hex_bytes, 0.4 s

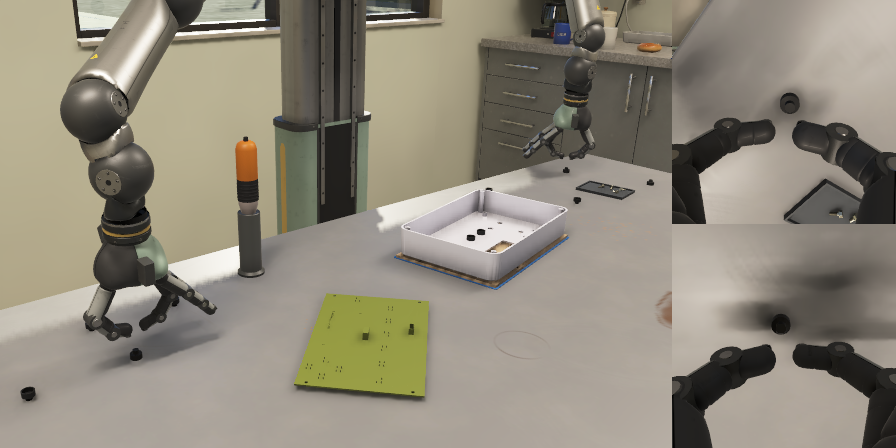R -270 472 830, -4 100 8, 76 -2 65, 11, tips 0 -15 129, 23 103 129, 0 13 130, -23 103 129. L 605 476 1753, 0 100 9, 98 2 -20, 11, tips 0 15 129, 23 -102 129, 0 -13 130, -23 -102 129. Base. Camera 514, 0 35 94, 100 -1 0

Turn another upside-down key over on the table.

800800800800800800E9F80080080080080080080080080080080080081382492A800800800E94800800800800800800800800800800800800800800800
